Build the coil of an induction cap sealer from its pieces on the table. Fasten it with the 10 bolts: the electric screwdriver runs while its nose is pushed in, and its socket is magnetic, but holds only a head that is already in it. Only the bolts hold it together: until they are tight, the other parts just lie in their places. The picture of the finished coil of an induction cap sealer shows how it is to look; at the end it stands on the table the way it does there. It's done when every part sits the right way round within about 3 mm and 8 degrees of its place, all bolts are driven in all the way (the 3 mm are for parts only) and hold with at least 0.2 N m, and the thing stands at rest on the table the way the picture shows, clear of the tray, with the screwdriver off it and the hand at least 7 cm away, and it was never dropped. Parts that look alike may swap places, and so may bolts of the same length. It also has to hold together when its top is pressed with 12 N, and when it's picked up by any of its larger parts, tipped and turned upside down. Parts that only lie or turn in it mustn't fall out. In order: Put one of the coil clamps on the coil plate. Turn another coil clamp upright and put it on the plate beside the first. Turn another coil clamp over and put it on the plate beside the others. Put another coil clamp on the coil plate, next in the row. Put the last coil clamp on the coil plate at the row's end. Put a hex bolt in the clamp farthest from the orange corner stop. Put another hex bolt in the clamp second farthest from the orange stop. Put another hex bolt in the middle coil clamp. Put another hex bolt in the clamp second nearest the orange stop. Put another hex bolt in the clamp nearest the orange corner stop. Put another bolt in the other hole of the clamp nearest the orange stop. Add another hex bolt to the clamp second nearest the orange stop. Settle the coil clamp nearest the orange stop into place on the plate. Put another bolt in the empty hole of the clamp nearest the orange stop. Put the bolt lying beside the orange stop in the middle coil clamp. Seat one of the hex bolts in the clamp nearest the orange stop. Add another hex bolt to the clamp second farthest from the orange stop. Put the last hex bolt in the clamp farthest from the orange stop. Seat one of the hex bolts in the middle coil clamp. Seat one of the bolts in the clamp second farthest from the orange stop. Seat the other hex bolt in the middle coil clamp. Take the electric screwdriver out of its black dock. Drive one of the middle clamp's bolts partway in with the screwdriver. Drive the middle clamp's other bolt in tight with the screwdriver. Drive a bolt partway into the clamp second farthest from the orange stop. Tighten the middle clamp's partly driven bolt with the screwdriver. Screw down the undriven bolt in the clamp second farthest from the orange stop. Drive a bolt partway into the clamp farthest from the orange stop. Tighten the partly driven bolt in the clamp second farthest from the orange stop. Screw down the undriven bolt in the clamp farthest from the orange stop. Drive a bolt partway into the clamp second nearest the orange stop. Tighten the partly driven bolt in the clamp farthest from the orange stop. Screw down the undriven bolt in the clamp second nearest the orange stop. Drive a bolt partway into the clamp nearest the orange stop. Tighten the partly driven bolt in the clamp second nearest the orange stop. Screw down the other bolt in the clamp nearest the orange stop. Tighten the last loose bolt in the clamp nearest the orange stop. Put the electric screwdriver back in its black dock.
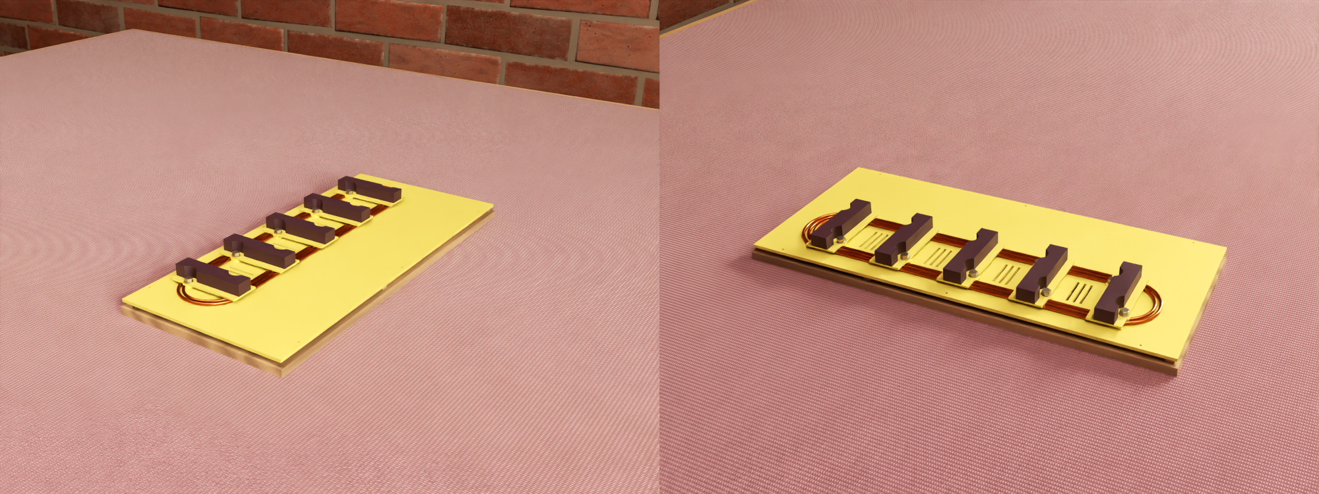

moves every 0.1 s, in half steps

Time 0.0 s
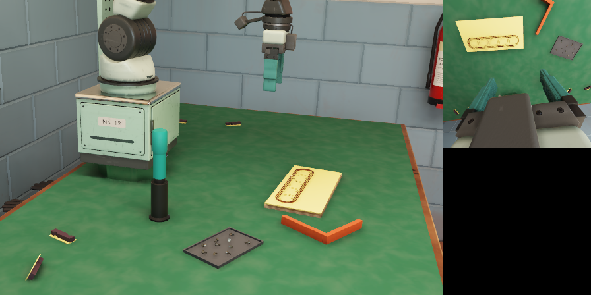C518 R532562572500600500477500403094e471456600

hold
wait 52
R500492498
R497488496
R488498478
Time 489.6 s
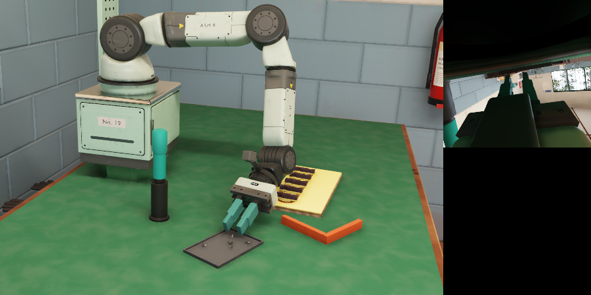C518 R510630520456541420587500451023e529531598

R500508500
hold
hold
hold
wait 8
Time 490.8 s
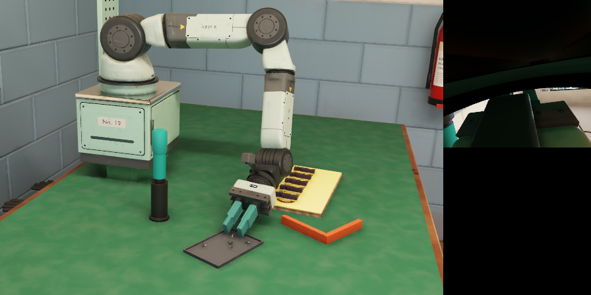C518 R510631520457540419588500453023e530533599

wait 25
R500500500500500500484
hold
hold
hold
hold
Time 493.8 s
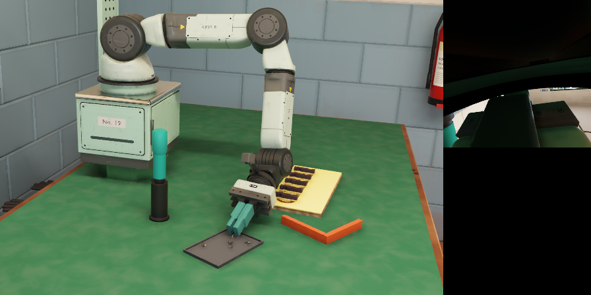C518 R510631520457540419588500453005e530533599

hold
hold
hold
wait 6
R500494500
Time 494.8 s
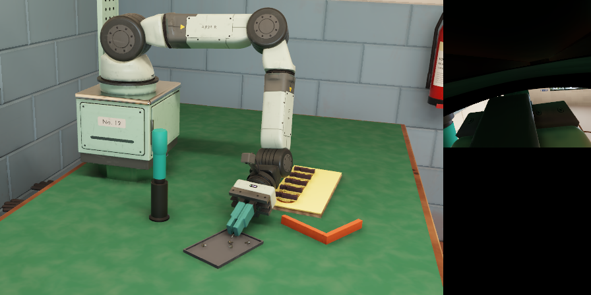C518 R510631520457540419588500453005e530533599

R500482500
R506468511507500497500
R517458527519498490500
R526460542530498484500
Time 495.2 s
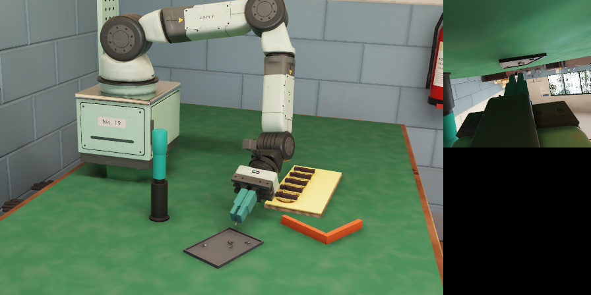C518 R513624524460550423589500454005e528523600

R534472553541496480500
R535486559547496479500
R536492562549496477500
R536498562551496476500
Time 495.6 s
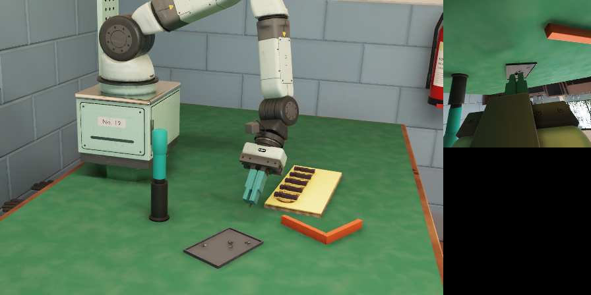C518 R521621537474579444590500457005e519500593

R538502560551494476500
R538504560549494479500
R540506562551496478500
R542510563553496478500
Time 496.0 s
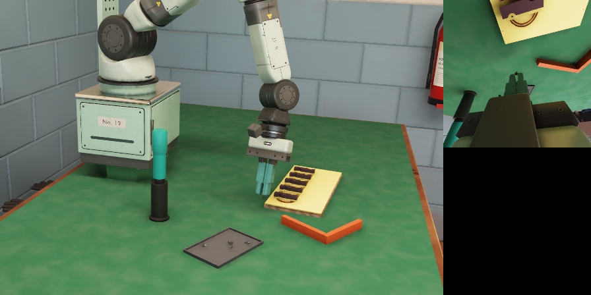C518 R529621550490597476592500461005e506490577

R540514564551496478500
R541518566549496481500
R541522566544496484500
R532524553532496488500
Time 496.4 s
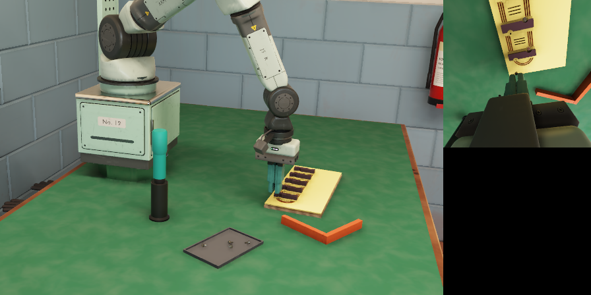C518 R537625562502600506593500464005e495495557

R520526533517498493500
R510522519
R504516509
R500510502502502500500
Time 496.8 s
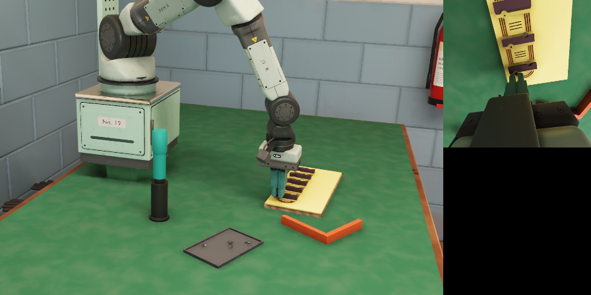C518 R539629567505599513594500465005e495501553

hold
hold
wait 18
R498500500
R498500498502500500500
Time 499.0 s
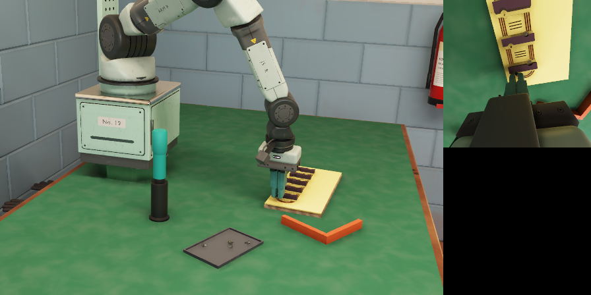C518 R539629567505599514593500464005e495501553

hold
hold
hold
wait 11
R500502500
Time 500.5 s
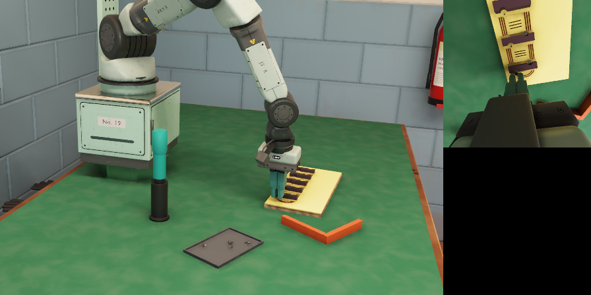C518 R539630567505599515593500464005e494502552

R500506500
R500508500
hold
hold
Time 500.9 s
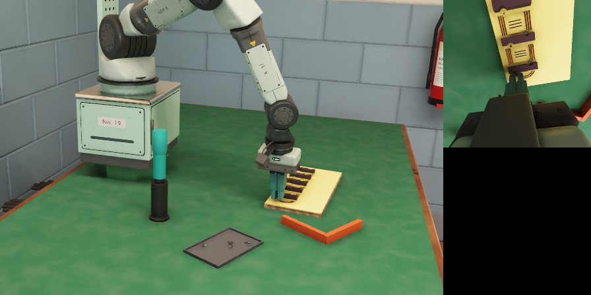C518 R539631567505599515593500464005e495503552

hold
hold
hold
hold
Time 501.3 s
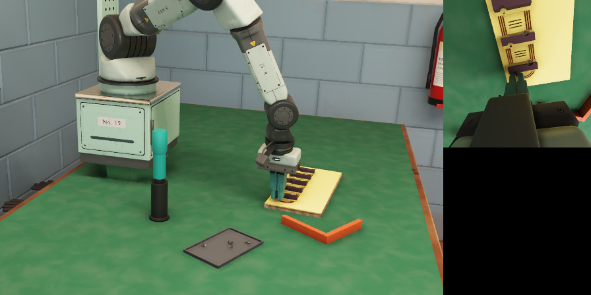C518 R539631567505599515593500464005e495503552

hold
hold
hold
hold
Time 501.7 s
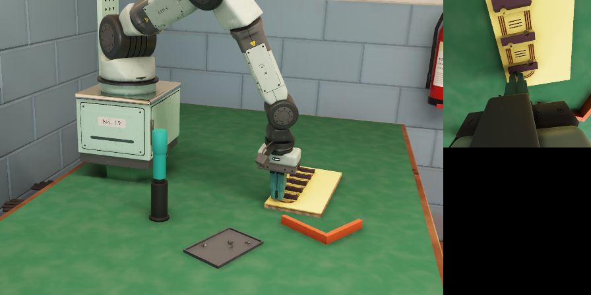C518 R539631567505599515593500464005e495503552

hold
hold
hold
hold
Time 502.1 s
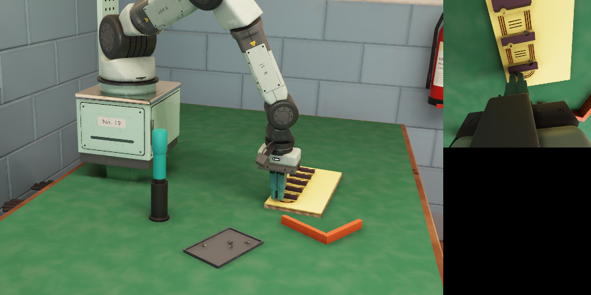C518 R539631567505599515593500464005e495503552

R500502502
R500502502498502500500
hold
R500500500500502500500
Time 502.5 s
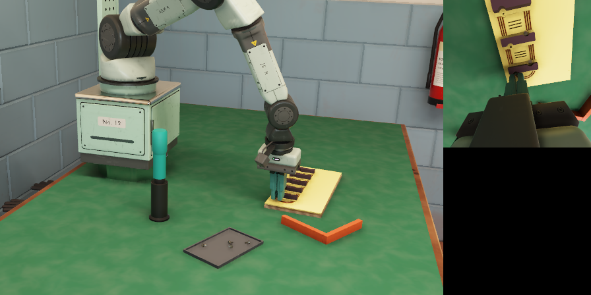C518 R539631567505599514593500463005e496502553

hold
hold
hold
hold
hold
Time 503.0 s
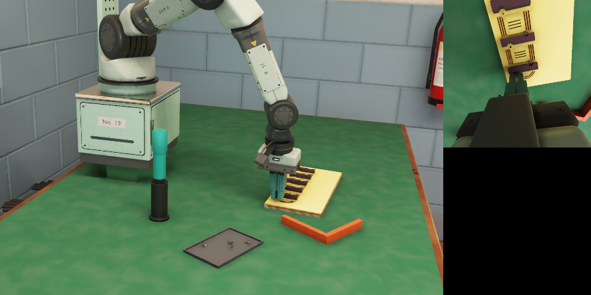C518 R539631567505599514593500463005e495502553

hold
hold
hold
hold
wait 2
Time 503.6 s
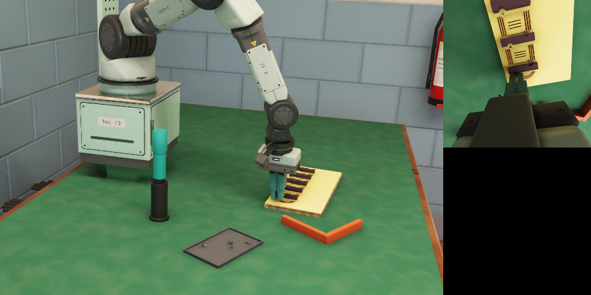C518 R539631567505599514593500463005e495502553

hold
R500500500498500500500
R500498500494502503500
R500498500494504503500
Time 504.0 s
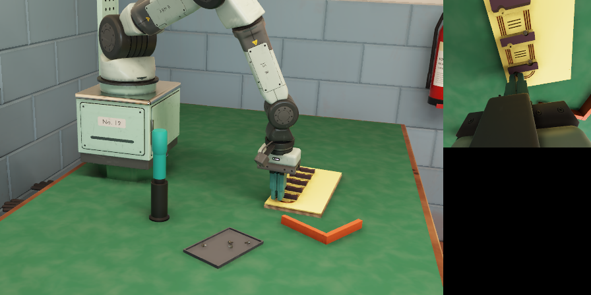C518 R539631567504599512592501462005e497502554

hold
R500500500
hold
hold
hold
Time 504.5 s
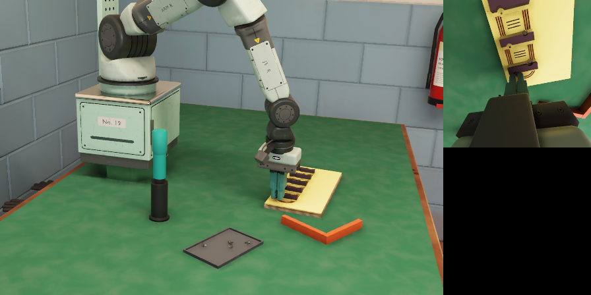C518 R539631567504599511592501461005e498501556

hold
hold
hold
hold
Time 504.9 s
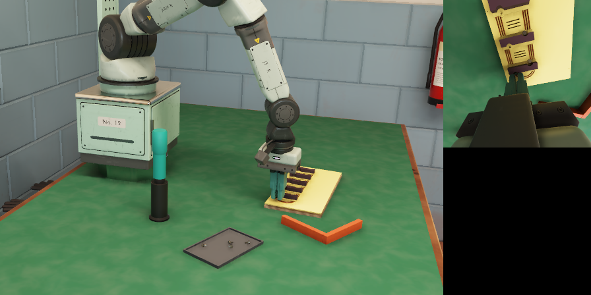C518 R539631567504599511592501461005e498501556

hold
hold
hold
hold
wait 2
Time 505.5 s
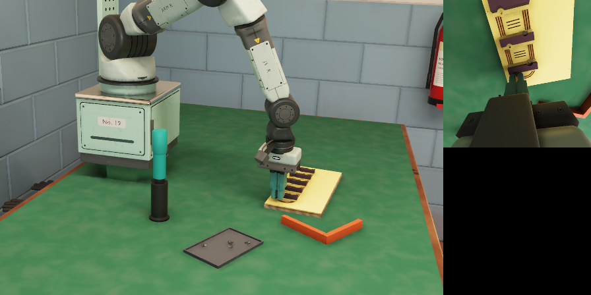C518 R539631567504599511592501461005e498501555

R500502500
R500504500
hold
hold
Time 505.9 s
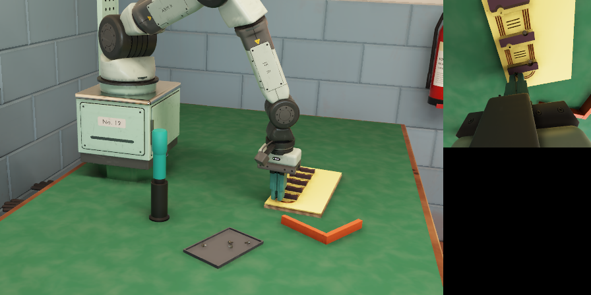C518 R539631567504599511592501461005e498502555

hold
hold
hold
hold
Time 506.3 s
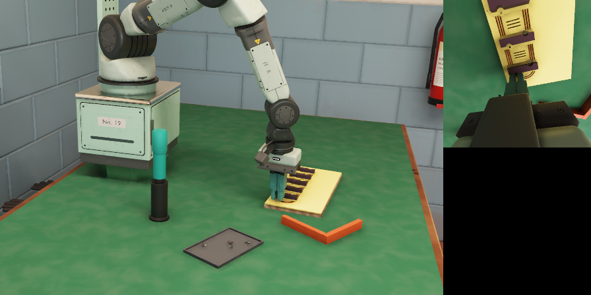C518 R539631567504599511592501461005e498501555

hold
hold
hold
hold
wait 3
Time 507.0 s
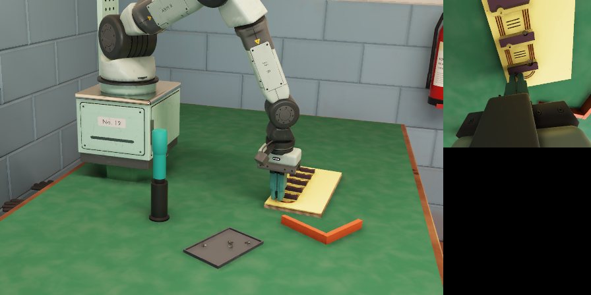C518 R539631567504599511592501461005e498501555

hold
R500500500500500500516
hold
hold
hold
